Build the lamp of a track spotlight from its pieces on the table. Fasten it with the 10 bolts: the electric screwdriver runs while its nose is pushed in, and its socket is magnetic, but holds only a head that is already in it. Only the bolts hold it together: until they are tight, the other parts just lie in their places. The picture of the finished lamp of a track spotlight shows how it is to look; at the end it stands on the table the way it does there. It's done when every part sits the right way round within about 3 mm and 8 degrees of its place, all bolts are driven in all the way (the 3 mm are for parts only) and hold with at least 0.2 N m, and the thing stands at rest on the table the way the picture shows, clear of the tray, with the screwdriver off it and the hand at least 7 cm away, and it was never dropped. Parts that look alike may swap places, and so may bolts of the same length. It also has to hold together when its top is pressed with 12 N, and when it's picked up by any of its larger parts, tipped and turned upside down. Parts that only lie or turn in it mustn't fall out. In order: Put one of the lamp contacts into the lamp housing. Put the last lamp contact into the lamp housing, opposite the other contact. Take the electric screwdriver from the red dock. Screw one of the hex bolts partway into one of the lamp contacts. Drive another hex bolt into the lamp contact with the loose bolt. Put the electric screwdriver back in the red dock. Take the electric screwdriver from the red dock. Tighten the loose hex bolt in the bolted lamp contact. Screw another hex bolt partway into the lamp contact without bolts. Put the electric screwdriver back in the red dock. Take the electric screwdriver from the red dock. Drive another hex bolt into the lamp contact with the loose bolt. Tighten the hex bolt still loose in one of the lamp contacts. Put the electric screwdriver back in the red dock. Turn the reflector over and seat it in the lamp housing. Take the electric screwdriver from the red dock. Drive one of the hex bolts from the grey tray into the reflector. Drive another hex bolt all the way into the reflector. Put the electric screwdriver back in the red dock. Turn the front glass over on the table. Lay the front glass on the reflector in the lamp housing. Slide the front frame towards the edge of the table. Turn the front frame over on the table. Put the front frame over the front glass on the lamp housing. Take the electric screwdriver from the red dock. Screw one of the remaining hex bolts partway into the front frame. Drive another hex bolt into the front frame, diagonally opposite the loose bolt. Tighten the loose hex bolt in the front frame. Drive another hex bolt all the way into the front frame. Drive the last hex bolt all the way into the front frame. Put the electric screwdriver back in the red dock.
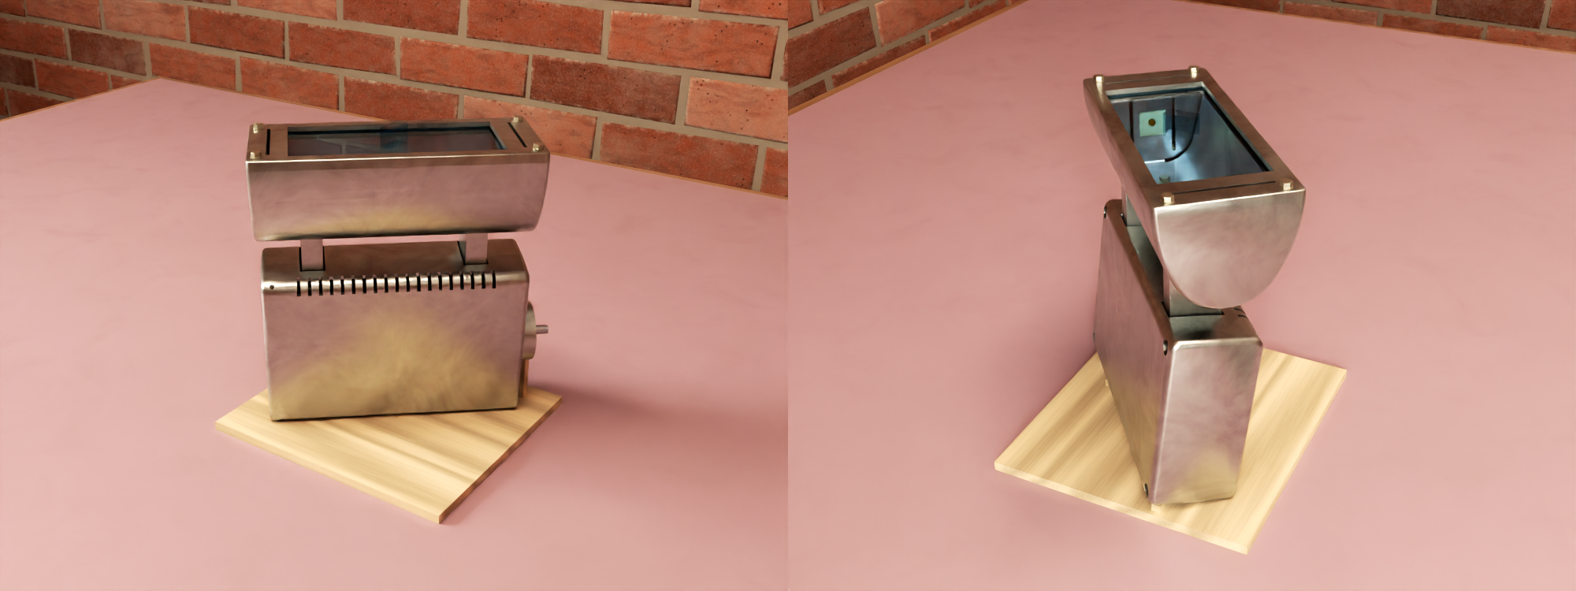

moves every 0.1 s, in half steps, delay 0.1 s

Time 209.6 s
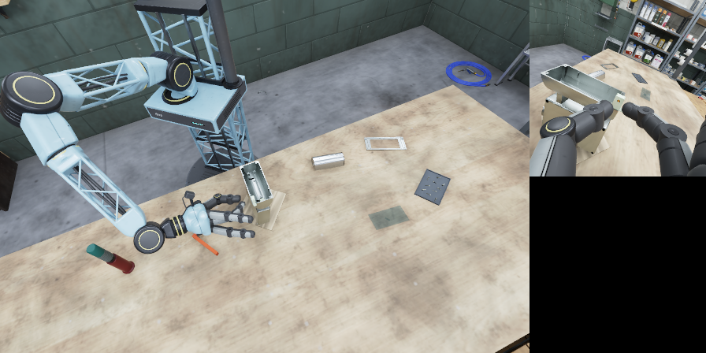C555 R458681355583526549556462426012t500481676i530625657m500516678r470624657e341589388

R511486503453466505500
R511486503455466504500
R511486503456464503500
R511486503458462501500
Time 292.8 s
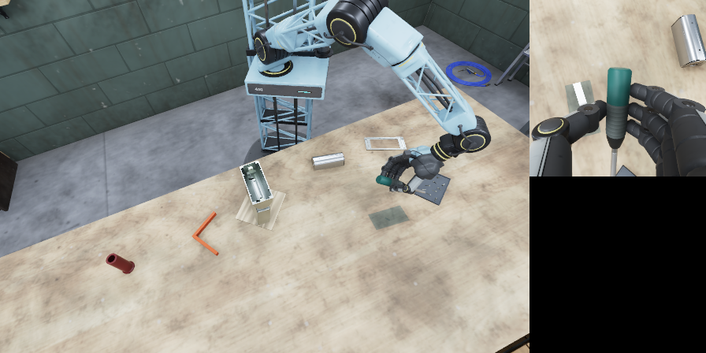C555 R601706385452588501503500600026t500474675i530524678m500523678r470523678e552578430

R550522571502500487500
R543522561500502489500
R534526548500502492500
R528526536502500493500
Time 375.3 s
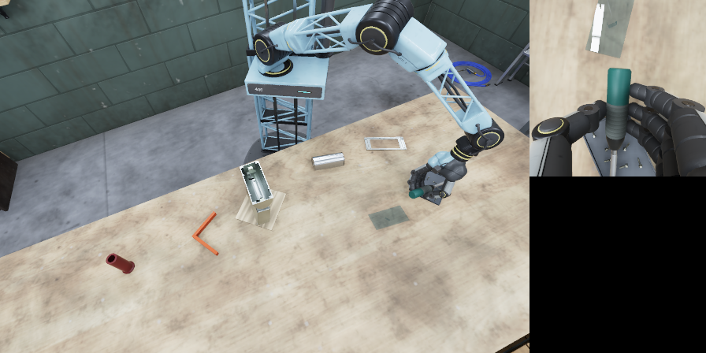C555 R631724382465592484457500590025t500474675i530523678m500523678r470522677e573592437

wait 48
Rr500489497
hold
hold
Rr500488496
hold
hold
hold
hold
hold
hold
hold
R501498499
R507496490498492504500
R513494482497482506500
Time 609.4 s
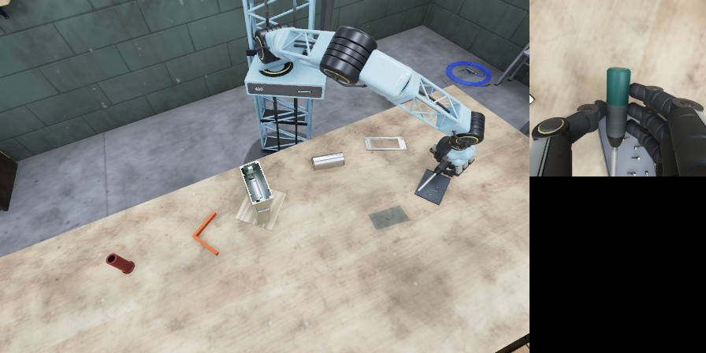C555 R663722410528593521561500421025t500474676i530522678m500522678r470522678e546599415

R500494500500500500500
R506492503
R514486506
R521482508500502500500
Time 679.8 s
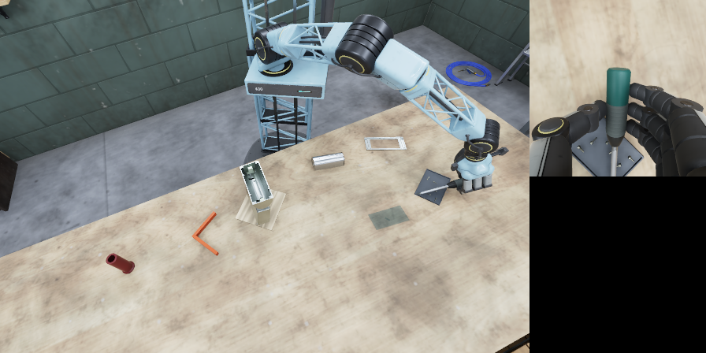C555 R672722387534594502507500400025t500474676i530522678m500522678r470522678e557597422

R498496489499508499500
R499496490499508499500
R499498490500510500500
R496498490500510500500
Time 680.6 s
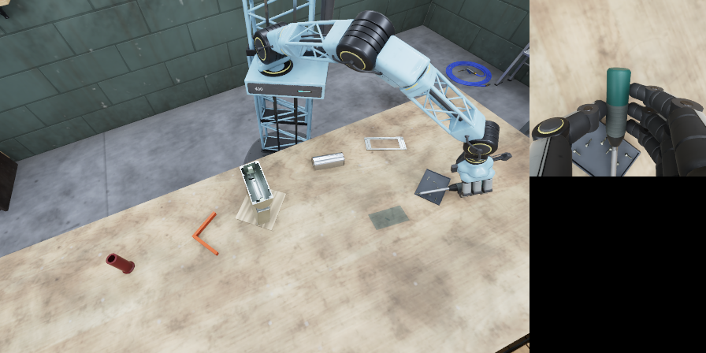C555 R672721382535594497493499400025t500474676i530522678m500522678r470522678e558595424

R493498496
R492498500500502500500
R500498500
hold
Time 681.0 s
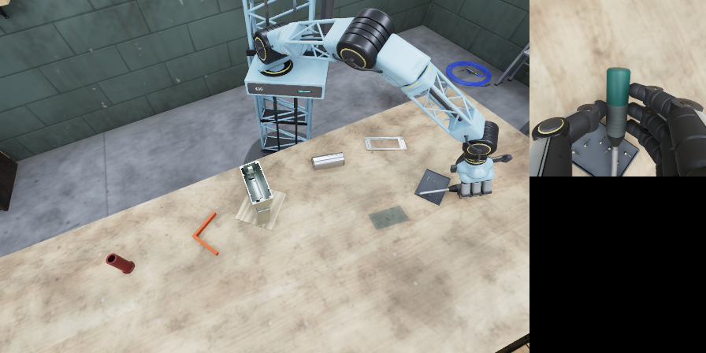C555 R671721382535594496491499400025t500474676i530522678m500522678r470523678e558595424

hold
hold
hold
hold
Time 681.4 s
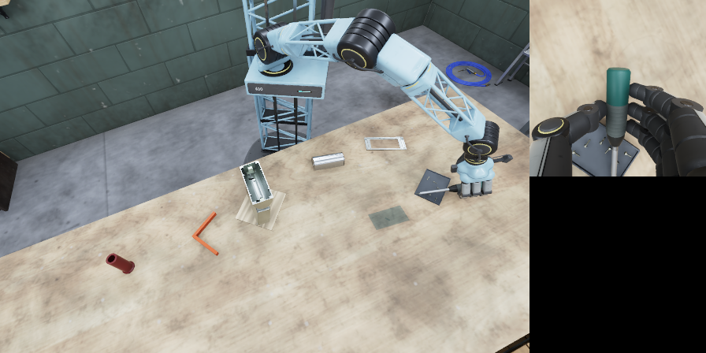C555 R672721381535594496491499400025t500474676i530522678m500522678r470523678e558595424

hold
R496498493500504500500
R494498481500514500500
R493498471500522500500
R491498464500528500500
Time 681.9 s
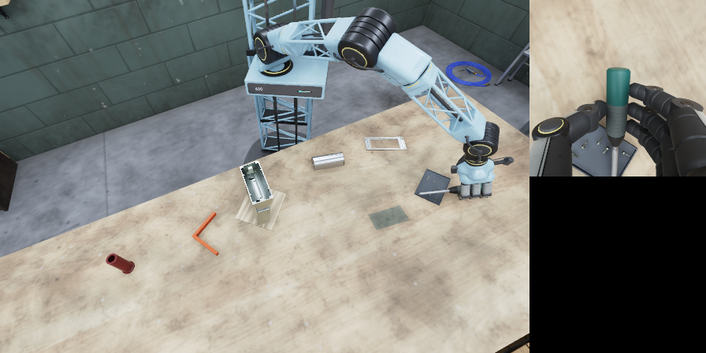C555 R671721378534594493482500402025t500474676i530522678m500522678r470523678e560594425

R487498463500530500500
R487498468500526500500
R489500477500520500500
R491500487
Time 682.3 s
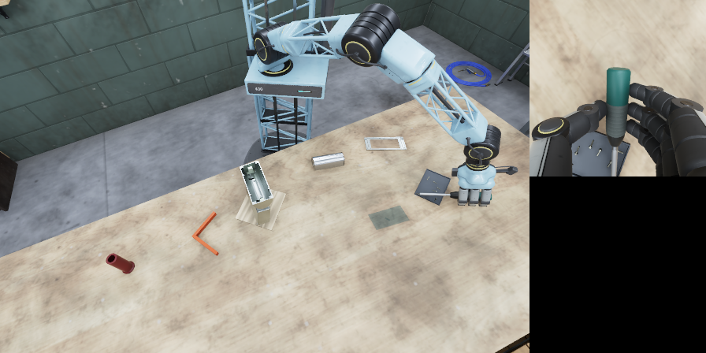C555 R669722371532594488464500407025t500474676i530522678m500522678r470523678e562594427

R493500496
hold
hold
hold
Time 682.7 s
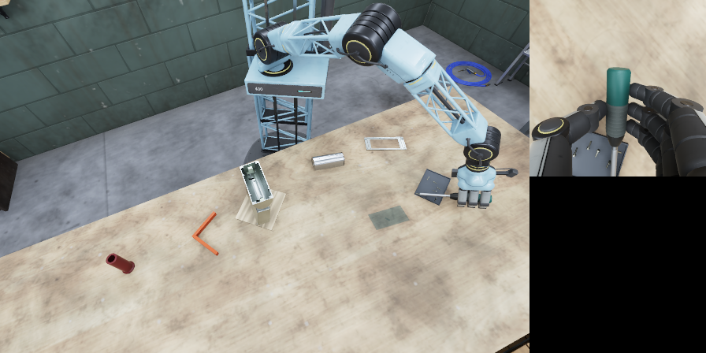C555 R669722370532594487463500407025t500474676i530522678m500522678r470522678e562593428

hold
hold
hold
hold
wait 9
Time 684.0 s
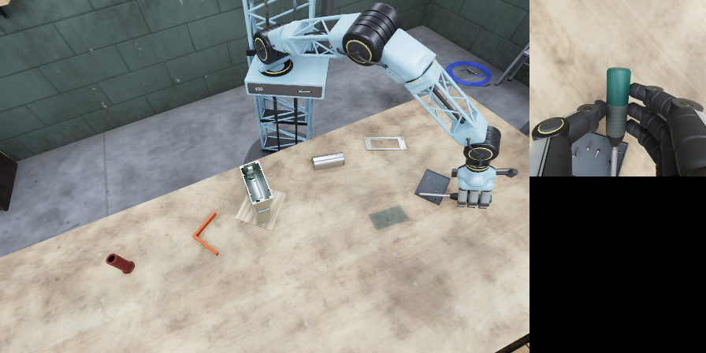C555 R669722370532594487463500407025t500474676i530522678m500522678r470522678e562593428

hold
hold
hold
hold
hold
hold
hold
hold
hold
hold
hold
hold
hold
Rr500487496
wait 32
R493502501
R493502501499500499500
R492502500
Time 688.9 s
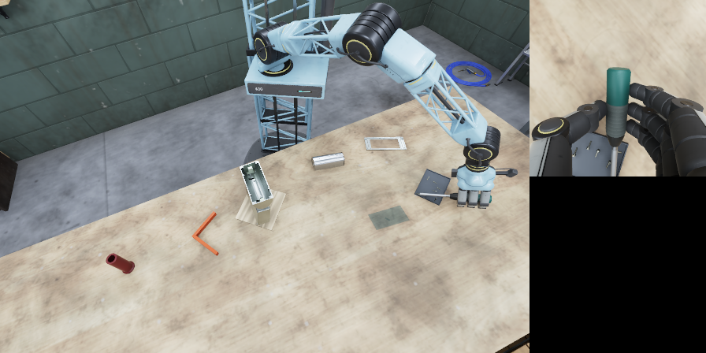C555 R668722370533594487463500407025t500474676i530522678m500522678r470522678e562593428

R490502501
R491502503500500497500i500486495
R491504503
R491506503501500501500
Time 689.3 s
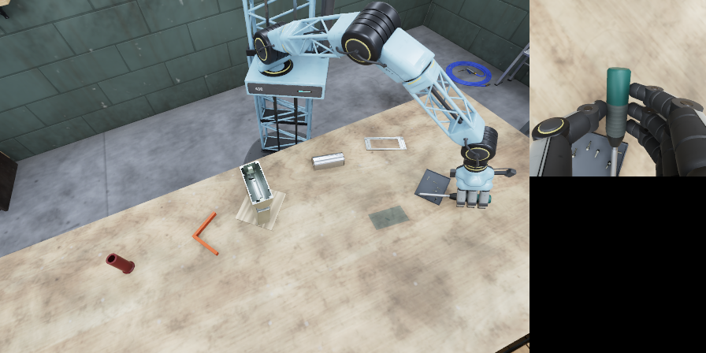C555 R668722370534593486463500407025t500474676i530523678m500522678r470522678e561592427

hold
R494508503500500503500
R493508501501500504500
R496508501
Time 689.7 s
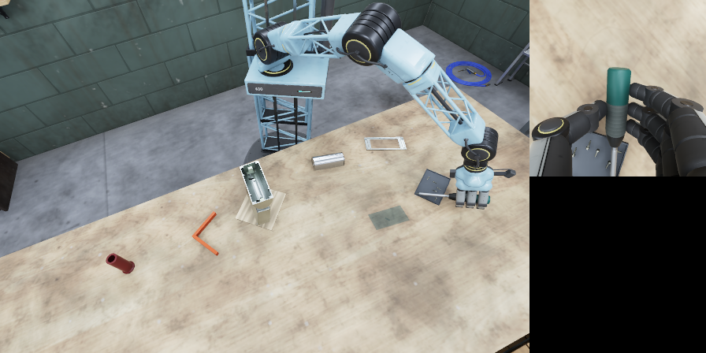C555 R668723370532594487462500407025t500474676i530523678m500522678r470522678e563594428

R496508501500500503500
R494506503501500504500
R496506504501500504500
R496508501501500504500
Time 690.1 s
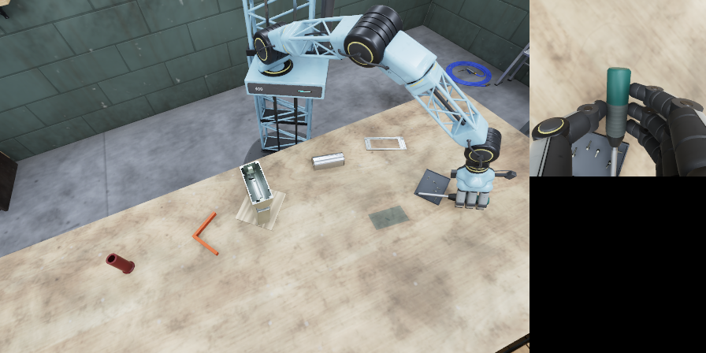C555 R668724370529595488462500407025t500474676i530523678m500522678r470522678e564595428

R496506501
R497504500500498503500
R499504501
R501502501501500501500
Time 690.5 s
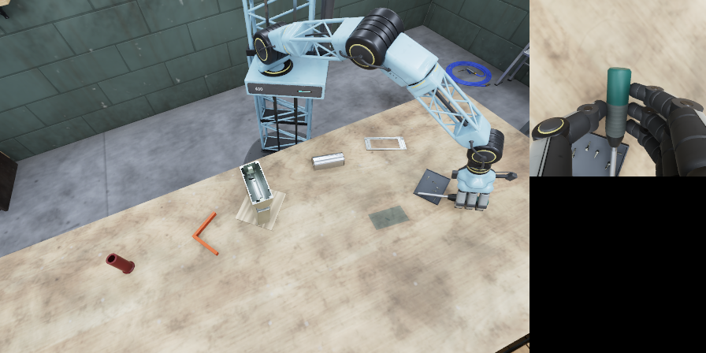C555 R668725370527596489462500407025t500474676i530523678m500522678r470522678e565597428

R501498499501500501500
R503494497
R506490497
R509488497
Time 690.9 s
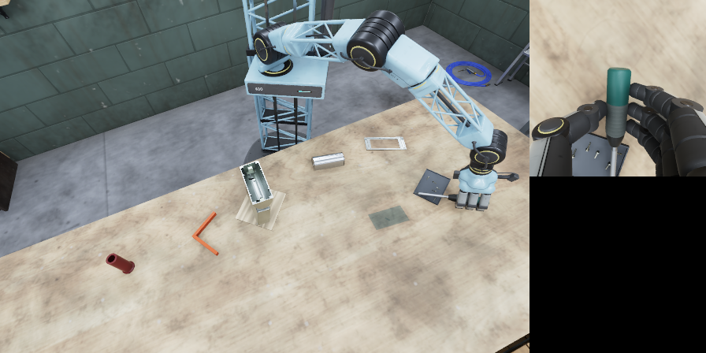C555 R669724370526596490462500407025t500474676i530523678m500522678r470522678e566598428

R509488497
R507488499499500499500
R507488499
R507488499
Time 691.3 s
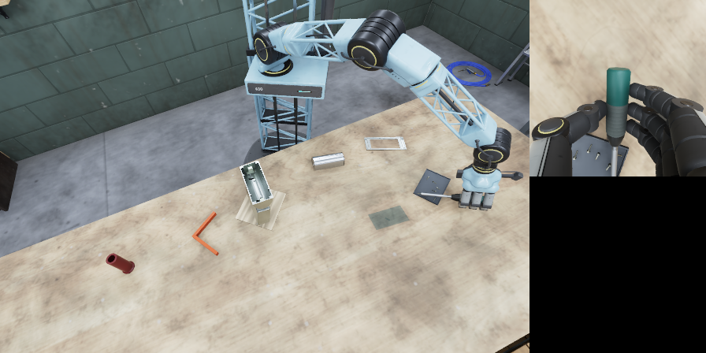C555 R671723369526596489462500407025t500474676i530522678m500522678r470523678e567598429

R508488500500500497500
R507490502
R506488500499500499500
R506488500499500499500
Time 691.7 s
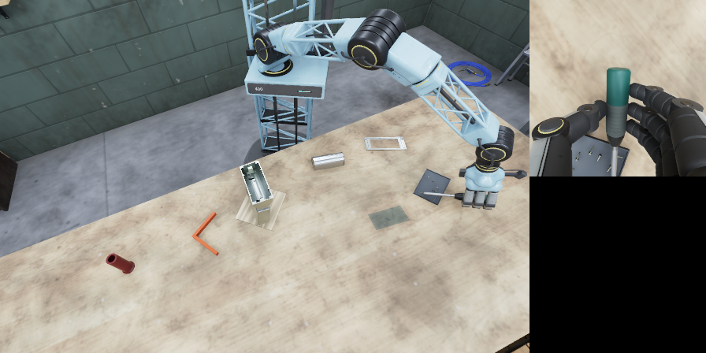C555 R672721369528595489462500407025t500474676i530522678m500522678r470523678e567598429

R507488502499500496500
R504490502
R506490500
R508490500499500499500
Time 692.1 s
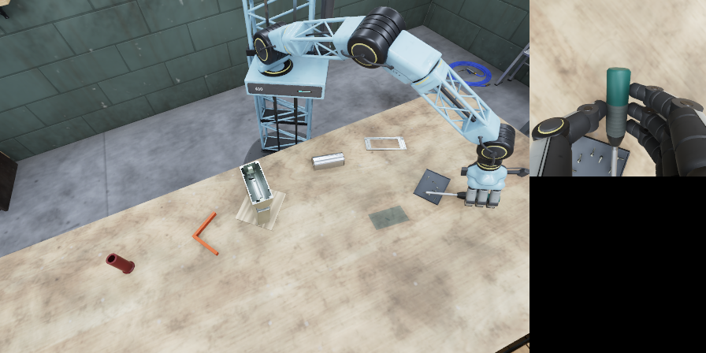C555 R674719369530595488462500407025t500474676i530522678m500522678r470523678e567597429

R508492500
R507492499500500497500
R508494500500500497500
R507494499
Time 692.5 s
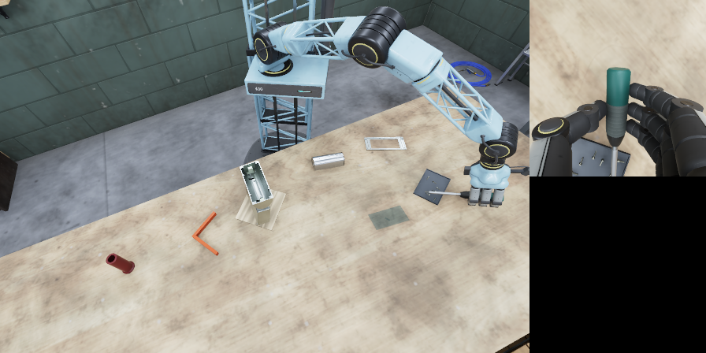C555 R676718369531594488462500407025t500474676i530522678m500522678r470523678e567597429

R507494499
hold
hold
hold
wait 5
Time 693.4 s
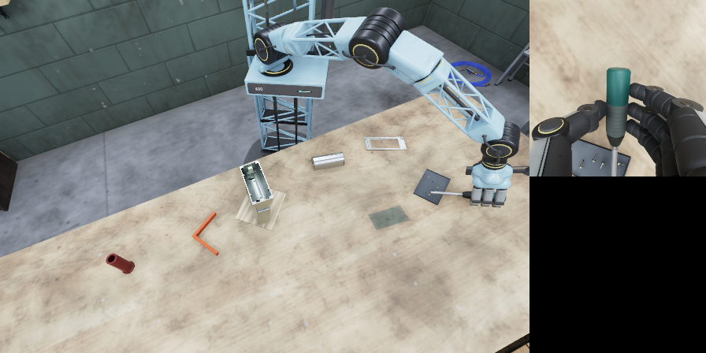C555 R677717369531594487462500407025t500474676i530522678m500522678r470523678e568597429

Rm500486495
hold
hold
hold
hold
hold
hold
hold
hold
hold
hold
hold
hold
hold
hold
hold
Rr500486495
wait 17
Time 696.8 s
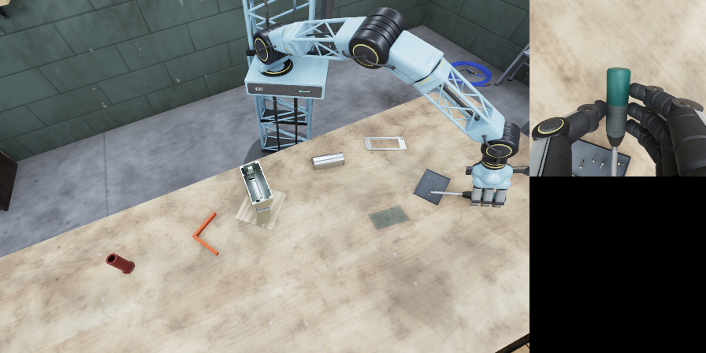C555 R677717369531594487462500407025t500474676i530522678m500522678r470523678e568597429

hold
hold
hold
hold
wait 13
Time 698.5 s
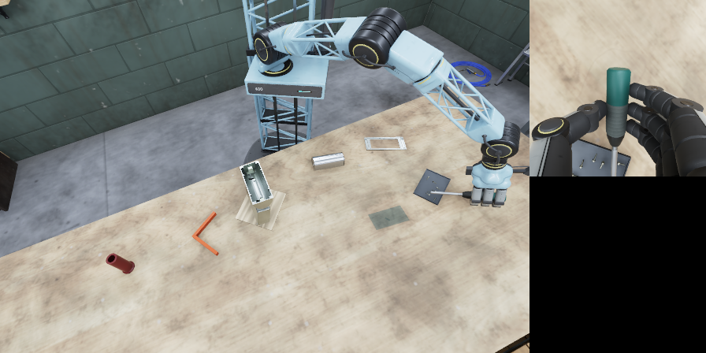C555 R677717369531594487462500407025t500474676i530522678m500522678r470523678e568597429

hold
hold
hold
hold
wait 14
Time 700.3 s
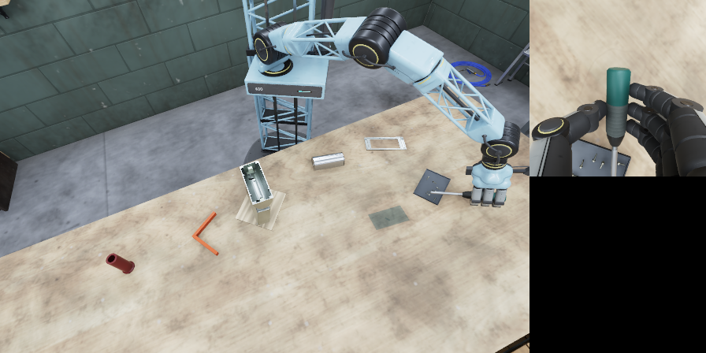C555 R677717369531594487462500407025t500474676i530522678m500522678r470523678e568597429

hold
hold
hold
hold
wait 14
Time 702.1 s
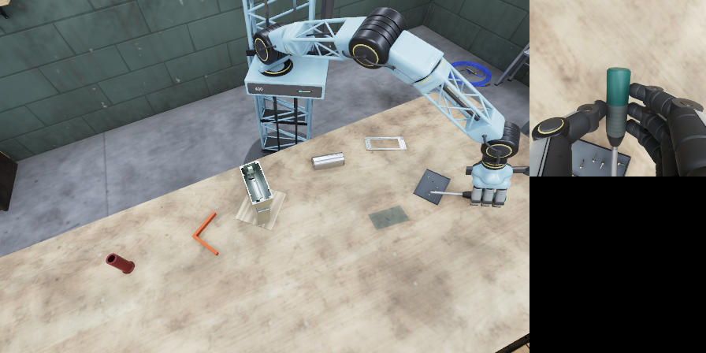C555 R677717369531594487462500407025t500474676i530522678m500522678r470523678e568597429

hold
hold
hold
hold
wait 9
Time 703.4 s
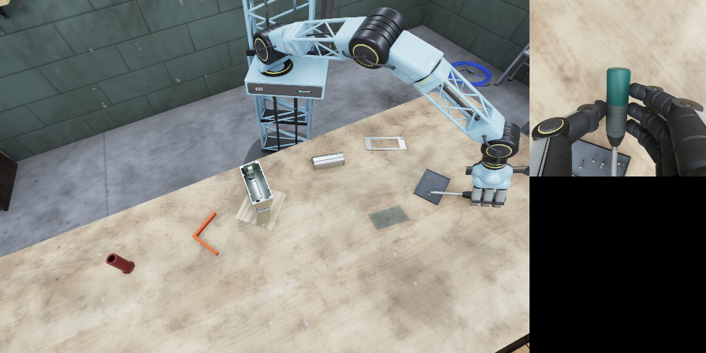C555 R677717369531594487462500407025t500474676i530522678m500522678r470523678e568597429

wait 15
Rr500485494
hold
hold
Rr500486495
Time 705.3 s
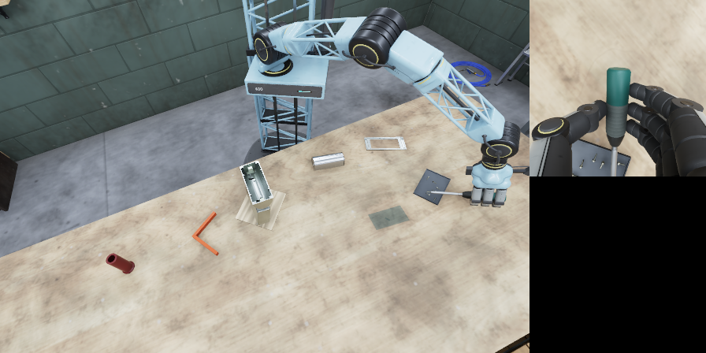C555 R677717369531594487462500407025t500474676i530522678m500522678r470522678e568597429

hold
R497494500
R489492497
R479486492503498503500m500486496
R466480487504498504500e474494484
R454474480505498506500
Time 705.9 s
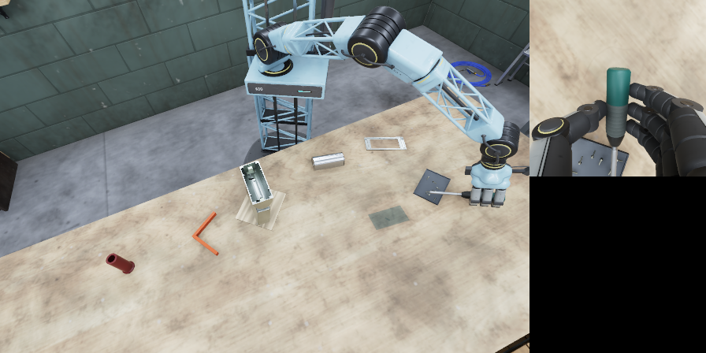C555 R674715368530595489463501407025t500474676i530522678m500522678r470522678e564596428

R440466474508498506500
R429458471508496506500
R419454469510496507500
R411452466511496509500m500486495
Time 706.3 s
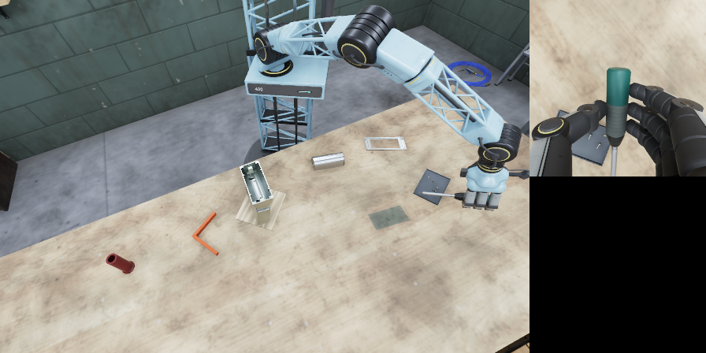C555 R661708362527596494465504406025t500474676i530522678m500522679r470522678e554591424

R409452464514494509500
R409452467514494506500
R408454471514494506500
R405452474515494505500
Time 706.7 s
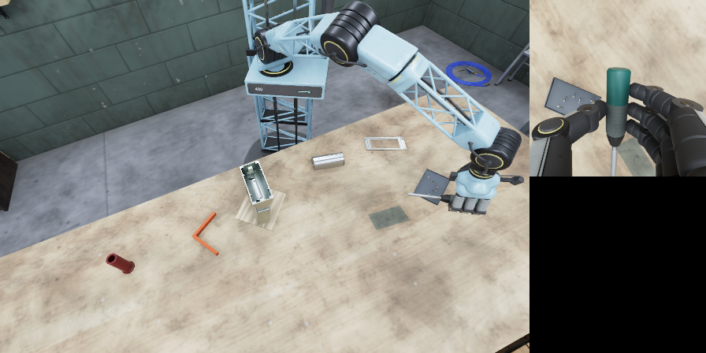C555 R641699355522598503468510406025t500474676i530522678m500522678r470522678e541586420

R405454474515494502500e433490478
R402458477517496501500
R402458480517494501500
R403458481516494499500
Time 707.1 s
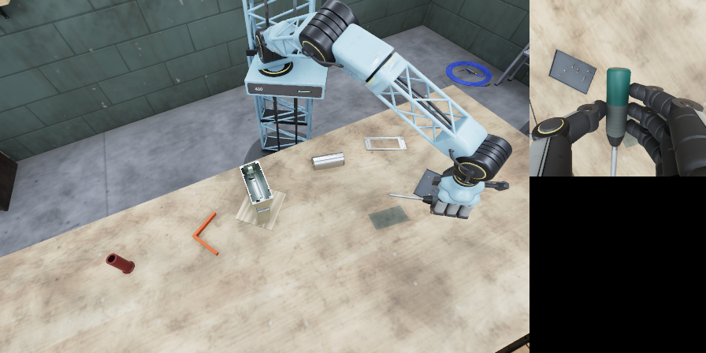C555 R620690350520597514471520406025t500474676i530522678m500522678r470522678e527583416

R403458484517494498500
R400460487517494495500e426498485
R400460489517494492500
R400462492517494492500
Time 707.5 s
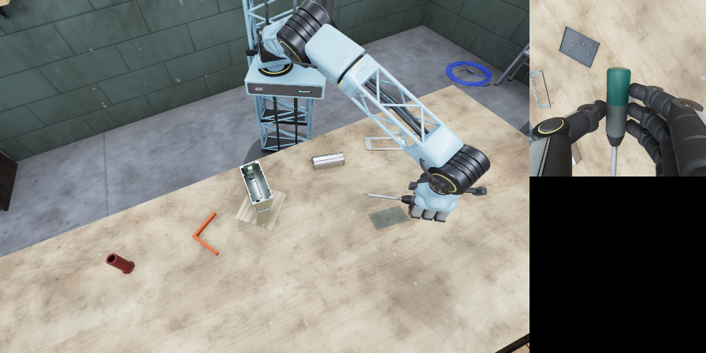C555 R599681347522594526476531408025t500474676i530522678m500522678r470522678e511581414

R401462497516494491500
R400462498516496488500
R397462501516496485500
R395464502516496485500
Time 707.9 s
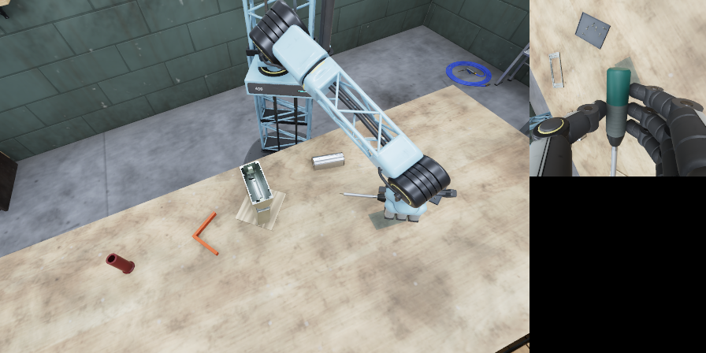C555 R578673347529588537482542411025t500474676i530522678m500522678r470522678e494579414

R396464506515496484500e411504504
R396464512513496479500
R395466513512496478500
R398468516511496476500
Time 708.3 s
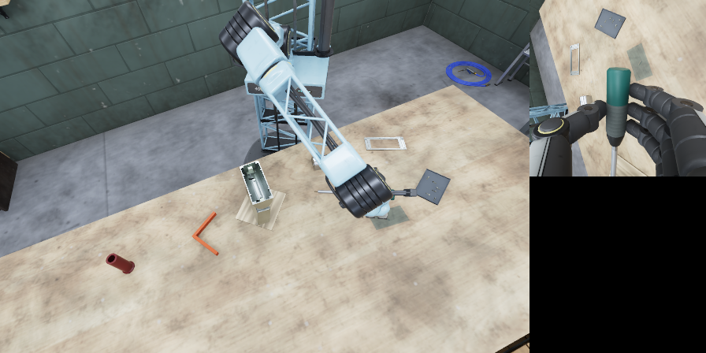C555 R556665348540580545492552415025t500474676i530522678m500522678r470522678e474579416

R399470520509498475500
R396470523508500473500
R396470526507500472500e398508535
R400470530504500469500
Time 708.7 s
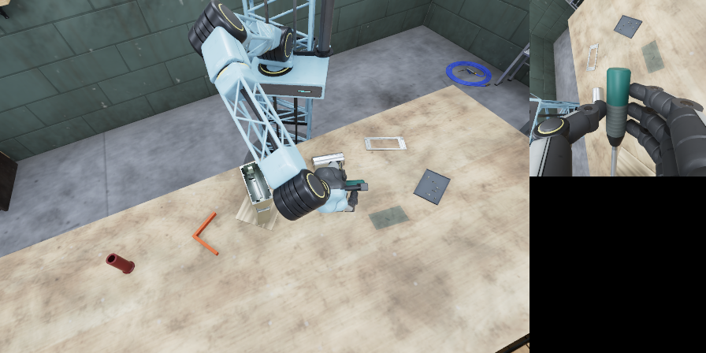C555 R534659353553569549503557418025t500474676i530522678m500522678r470522678e454579423

R400472533503502468500
R401472538500504467500
R402474542497504467500
R402476545496506466500
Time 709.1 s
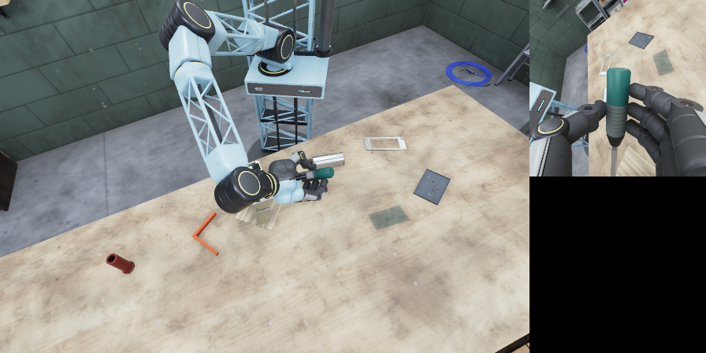C555 R513653361569555548514554417025t500474676i530522678m500522678r470522678e432579435

R406478546494508464500e397522571
R409478546491508464500e407518576
R410480551487510466500e428500578
R415480555484512465500e436494581
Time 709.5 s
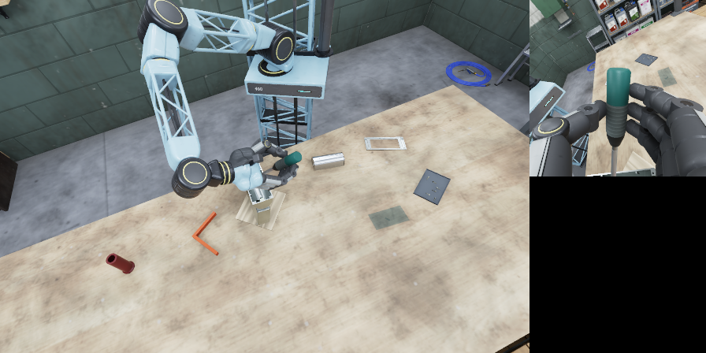C555 R494648370584538540522543413025t500474676i530522678m500522678r470522678e413581452

R417482558483514464500e450486582
R420484558480514464500e455486580
R427490560477516467500
R429494561477516469500
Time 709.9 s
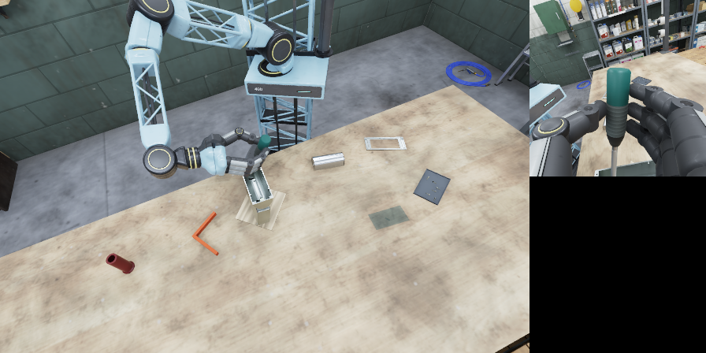C555 R477644382595519525520524405025t500474676i530522678m500522678r470522678e401579471

R433500557480516472500
R446502548482514475500
R462506538485510481500
R472508529488508487500
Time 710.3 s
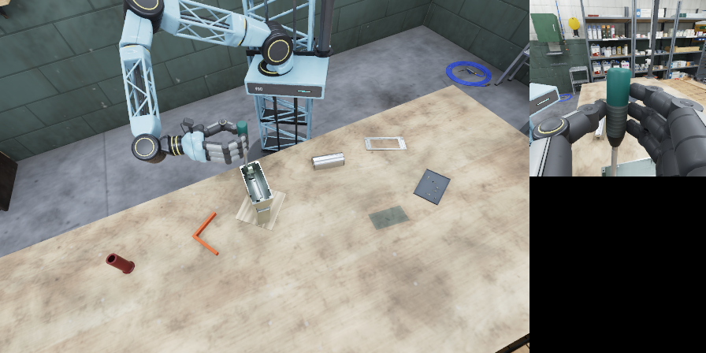C555 R464643394599503512512505401025t500474676i530522678m500522678r470522678e390586488

R485508516493504493500
R493506507
R499504501
Ri500487496
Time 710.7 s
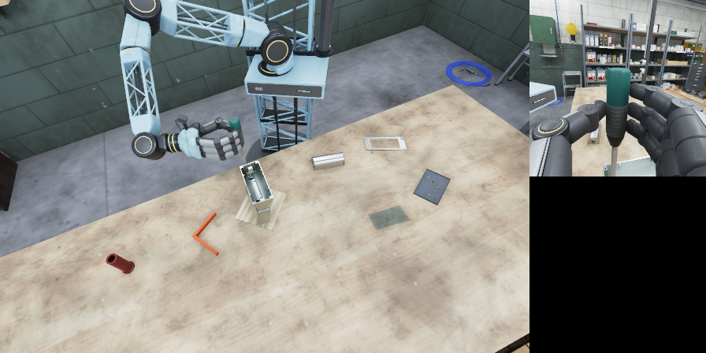C555 R460645397600499509509501400025t500474676i530522678m500522678r470522678e388588491

hold
hold
hold
hold
R500500500499500499500
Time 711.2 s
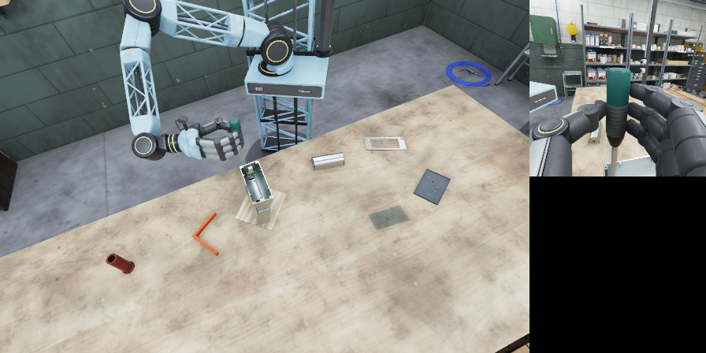C555 R461645397600499509509501400025t500474676i530522678m500522678r470522678e388588491

hold
hold
hold
hold
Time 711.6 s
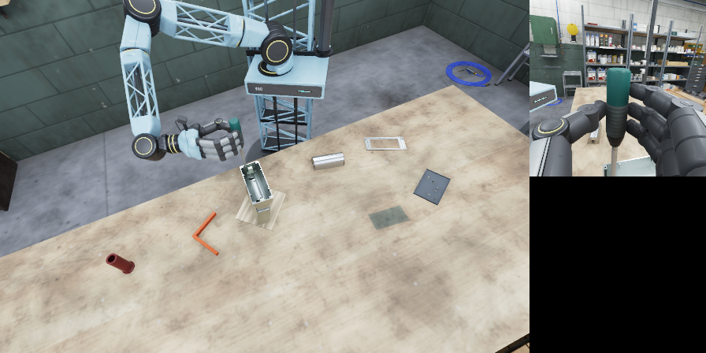C555 R460645397600499509509500400025t500474676i530522678m500522678r470522678e388589491

hold
hold
hold
hold
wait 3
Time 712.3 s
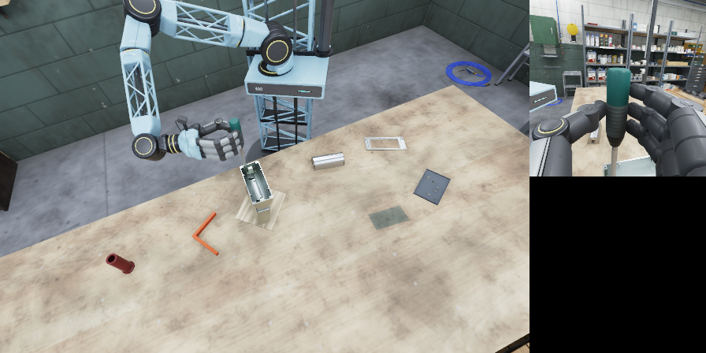C555 R460645397600499509509500400025t500474676i530522678m500522678r470522678e388589491

hold
hold
hold
hold
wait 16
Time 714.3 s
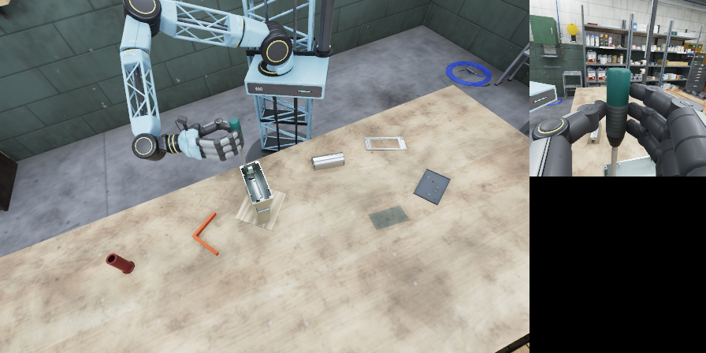C555 R460645397600499509509500400025t500474676i530522678m500522678r470522678e388589491

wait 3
R500502503
R498510504
R497518503
R499526501
R499532501
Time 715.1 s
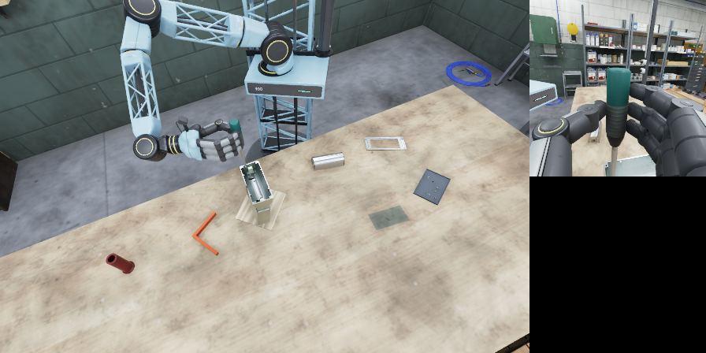C555 R460648397600499509509500400025t500474676i530522678m500522678r470522678e387591490

R501532501
R503526500
R504518502
R501510501
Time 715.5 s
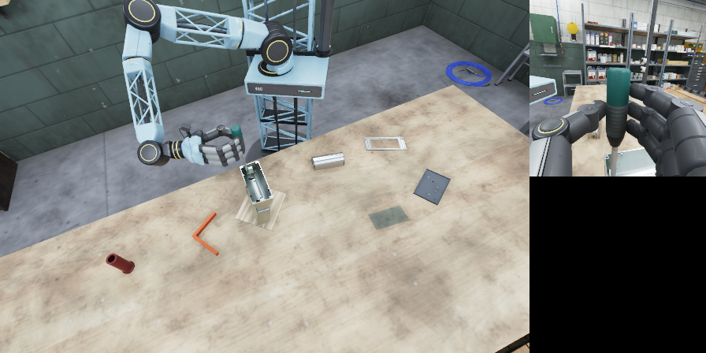C555 R460655398600498509509500400025t500474676i530522678m500522678r470522678e385595489

R501504501
hold
hold
hold
